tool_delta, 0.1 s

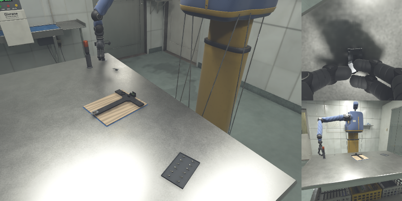R -422 652 1685, -1 100 0, 5 0 -100, 0, tips 0 -12 158, 15 12 160, -15 7 158. Base. Camera 669, 0 54 84, 100 0 0

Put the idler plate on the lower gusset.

R500500495t500504498i500495498m500500500
